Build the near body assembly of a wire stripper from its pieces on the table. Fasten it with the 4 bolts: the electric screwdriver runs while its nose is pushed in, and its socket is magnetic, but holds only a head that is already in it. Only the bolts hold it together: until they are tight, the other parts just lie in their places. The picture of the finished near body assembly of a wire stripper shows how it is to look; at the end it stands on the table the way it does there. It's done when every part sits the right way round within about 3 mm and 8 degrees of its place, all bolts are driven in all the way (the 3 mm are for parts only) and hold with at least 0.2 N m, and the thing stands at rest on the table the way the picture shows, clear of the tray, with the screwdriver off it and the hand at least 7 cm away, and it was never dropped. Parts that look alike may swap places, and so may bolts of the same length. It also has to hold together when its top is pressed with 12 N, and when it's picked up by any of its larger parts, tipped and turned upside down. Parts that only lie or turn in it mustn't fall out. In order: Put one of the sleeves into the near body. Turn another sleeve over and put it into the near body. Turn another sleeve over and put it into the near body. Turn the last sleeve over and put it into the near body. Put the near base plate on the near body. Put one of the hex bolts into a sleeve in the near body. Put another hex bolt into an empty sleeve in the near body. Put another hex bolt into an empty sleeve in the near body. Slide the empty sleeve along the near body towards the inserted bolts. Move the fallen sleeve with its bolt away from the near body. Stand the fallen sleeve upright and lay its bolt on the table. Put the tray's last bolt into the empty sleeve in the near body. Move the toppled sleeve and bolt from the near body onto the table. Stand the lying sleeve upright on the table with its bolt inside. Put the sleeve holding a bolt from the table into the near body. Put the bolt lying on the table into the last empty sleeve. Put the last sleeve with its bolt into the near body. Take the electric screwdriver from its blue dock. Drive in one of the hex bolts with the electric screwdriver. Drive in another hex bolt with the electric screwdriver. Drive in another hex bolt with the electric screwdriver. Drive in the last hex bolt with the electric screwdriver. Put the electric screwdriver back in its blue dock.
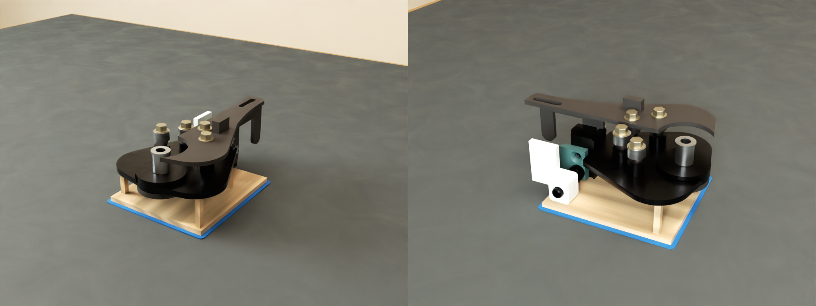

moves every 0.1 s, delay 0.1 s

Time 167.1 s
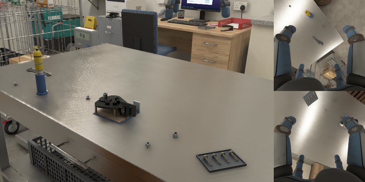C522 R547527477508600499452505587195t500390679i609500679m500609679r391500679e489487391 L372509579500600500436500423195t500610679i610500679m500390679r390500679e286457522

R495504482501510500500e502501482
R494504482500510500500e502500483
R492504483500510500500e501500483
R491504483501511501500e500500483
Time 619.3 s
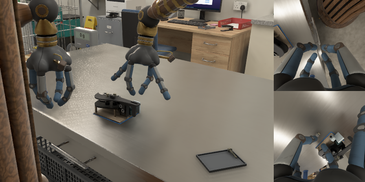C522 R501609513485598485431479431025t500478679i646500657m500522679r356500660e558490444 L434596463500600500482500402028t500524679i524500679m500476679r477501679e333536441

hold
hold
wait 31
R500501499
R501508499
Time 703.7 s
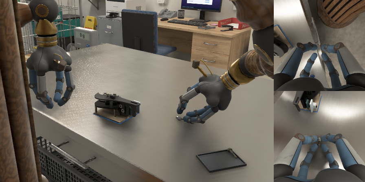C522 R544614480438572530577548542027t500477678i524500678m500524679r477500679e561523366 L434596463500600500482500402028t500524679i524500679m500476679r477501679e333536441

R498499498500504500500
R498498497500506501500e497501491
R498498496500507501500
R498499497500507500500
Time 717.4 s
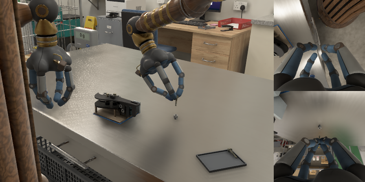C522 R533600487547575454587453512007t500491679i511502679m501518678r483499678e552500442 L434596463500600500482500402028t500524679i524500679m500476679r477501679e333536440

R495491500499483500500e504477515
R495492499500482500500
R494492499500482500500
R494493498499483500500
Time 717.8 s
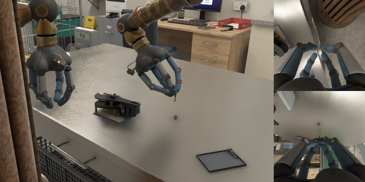C522 R531596488558575468581453535007t500491679i511502679m501518678r483499678e554492446 L434596463500600500482500402028t500524679i524500679m500476679r477501679e333536441

R494493499500482500500e502488506
R494494499500482500500
R493494499500482500500
R494493499500482500500
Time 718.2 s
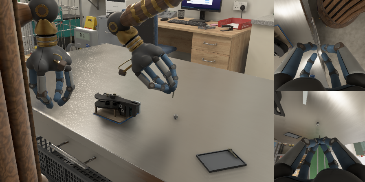C522 R529594488564575484568453556007t500491679i511502679m501518678r483499678e556487447 L434596463500600500482500402028t500524679i524500679m500476679r477501679e333536441

R494492499499482500500e503485506
R494493498499483500500
R493493498500483500500e505493499
R494493498500482500500
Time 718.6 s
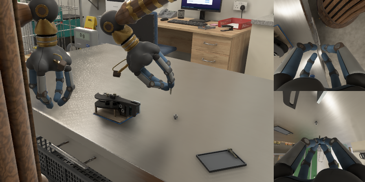C522 R526591489566575502550453573007t500491679i511502679m501518678r483499678e558481448 L434596463500600500482500402028t500524679i524500679m500476679r477501679e333536440

R495493498500482500500
R495493498500482500500
R494493499500482500500e504483505
R495494499500482500500
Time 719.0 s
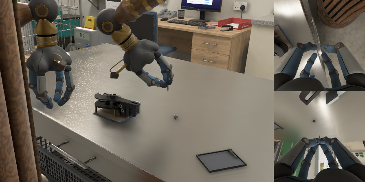C522 R524588489563575520528454584007t500491679i511502679m501518678r483499678e561475449 L434596463500600500482500402028t500524679i524500679m500476679r477501679e333536441

R495494499500482500500
R495494499500482500500
R495495499500483500500e508491494
R495496500501483500500e512499487
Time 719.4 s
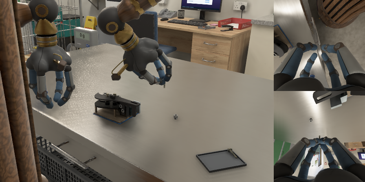C522 R522586490555575537504453588007t500491679i511502679m501518678r483499678e564469448 L434596463500600500482500402028t500524679i524500679m500476679r477501679e333536441

R494498499501482500500e514501483
R493497499500481500500e515500482
R494496500500482500500e516499481
R494498500500482500500e516499480
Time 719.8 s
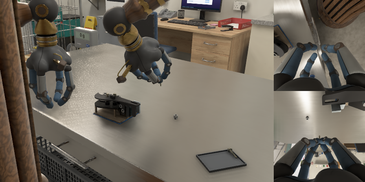C522 R519585490543575550480454586007t500491679i511502679m501518678r483499678e570469441 L434596463500600500482500402028t500524679i524500679m500476679r477501679e333536440

R493498500501482500500e515497480
R493498499501482500500e515497479
R492499499500481500500e515498478
R492500500500481501500e515497478
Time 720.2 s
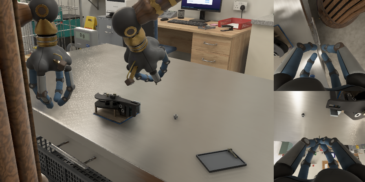C522 R516585491529574560457454578007t500491679i511502679m501518678r483499678e577468432 L434596463500600500482500402028t500524679i524500679m500476679r477501679e333536440

R493500500501482501500e514495478
R494499500501482500500e513495478
R493498501500481500500e513494479
R493499501500482501500t500502499e512494480
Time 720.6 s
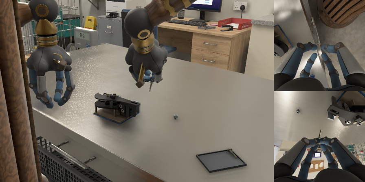C522 R512585491511574566437454563006t500491679i511502679m500517677r484500678e583467423 L434596463500600500482500402028t500524679i524500679m500476679r477501679e333536441

R493499502500482501500e510494480
R493499502500481500500m500499500e508491485
R493499501501481500500
R493499501500482501500
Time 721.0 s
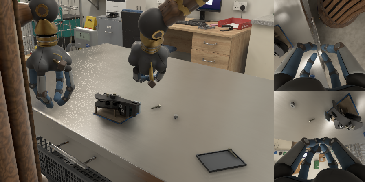C522 R508585492492574566422454543006t500491679i511502679m500516677r484500678e586463417 L434596463500600500482500402028t500524679i524500679m500476679r477501679e333536440

R493499502500482501500
R493499502500482500500
R493499501500482500500
R493499502500481500500
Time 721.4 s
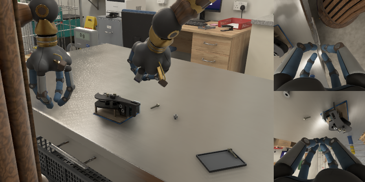C522 R505585493475574562414454520006t500491679i511502679m500516677r484500678e587456418 L434596463500600500482500402028t500524679i524500679m500476679r477501679e333536441

R493500502500481501500
R493499503500482501500
R493499503500482500500
R493499502500482500500
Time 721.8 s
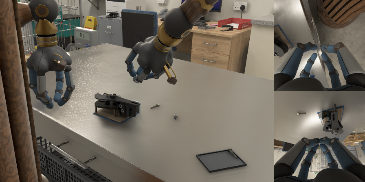C522 R501585494458574553412453495006t500491679i511502679m500516677r484500678e587453420 L434596463500600500482500402028t500524679i524500679m500476679r477501679e333536441

R492499502500482500500
R492498502500482500500
R492498502500482500500
R492499502500482500500
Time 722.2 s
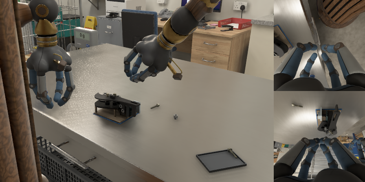C522 R498585494445574539416454471006t500491679i511502679m500516677r484500678e586453422 L434596463500600500482500402028t500524679i524500679m500476679r477501679e333536441

R492499503500482500500
R492499503499482500500
R491499503499482500500
R491499502500482500500
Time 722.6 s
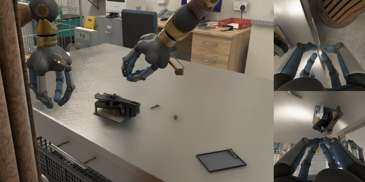C522 R495585495437574523427453450006t500491679i511502679m500516677r484500678e583455427 L434596463500600500482500402028t500524679i524500679m500476679r477501679e333536440

R491499502500482500500
R491499502500482500500e490513514
R491499503500482500500
R491499503500482500500
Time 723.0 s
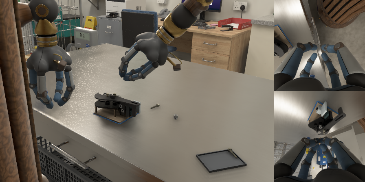C522 R491585496433574504444453432006t500491679i511502679m500516677r484500678e579459433 L434596463500600500482500402028t500524679i524500679m500476679r477501679e333536441

R490500503500482500500
R492502503500484500500
R495505502500487500500
R497513499
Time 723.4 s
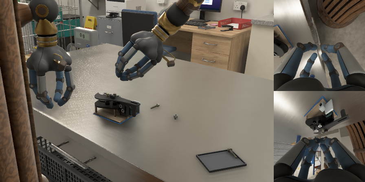C522 R488586497434574487463453420006t500491679i511502679m500516677r484500678e572463441 L434596463500600500482500402028t500524679i524500679m500476679r477501679e333536441

R498519499
R500520499
R500516499
R499508499
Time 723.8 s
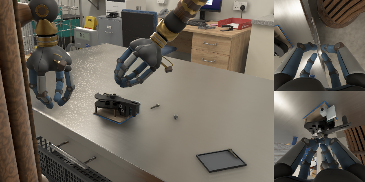C522 R488594497434574485466453419006t500491679i511502679m500516677r484500678e570470441 L434596463500600500482500402028t500524679i524500679m500476679r477501679e333536441

hold
hold
hold
hold
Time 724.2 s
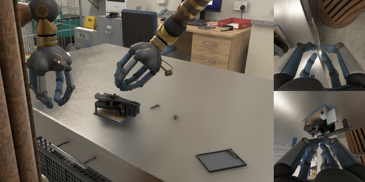C522 R488595497434574485466453419006t500491679i511502679m500516677r484500678e570470442 L434596463500600500482500402028t500524679i524500679m500476679r477501679e333536441

hold
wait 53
R499493500
R498484500
R498474500
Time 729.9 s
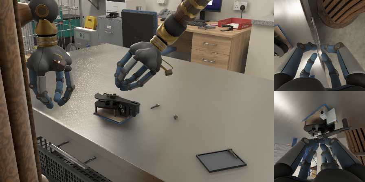C522 R488593497434574485466453419006t500491679i511502679m500516677r484500678e571467442 L434596463500600500482500402028t500524679i524500679m500476679r477501679e333536441

R497467499
R498468499
R500474499
R500484499
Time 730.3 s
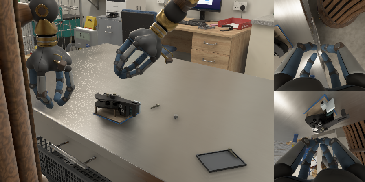C522 R487581497435574486465454419006t500491679i511502679m500516677r484500678e574457441 L434596463500600500482500402028t500524679i524500679m500476679r477501679e333536441

R500493499
hold
hold
hold
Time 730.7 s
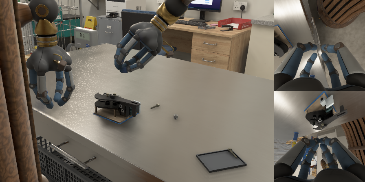C522 R488578497434574485466453419006t500491679i511502679m500516677r484500678e574456440 L434596463500600500482500402028t500524679i524500679m500476679r477501679e333536441

hold
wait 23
R498499500
R496499501500501501500
R493500503501503502500
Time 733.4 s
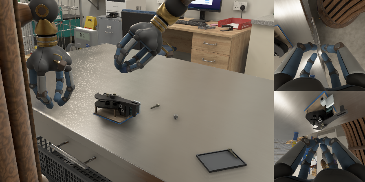C522 R487578497434573485466453419006t500491679i511502679m500516677r484500678e574456440 L434596463500600500482500402028t500524679i524500679m500476679r477501679e333536441

R491500505501505503500
R489499507501506504500e499509499
R486499509502508504500
R484499512502510505500
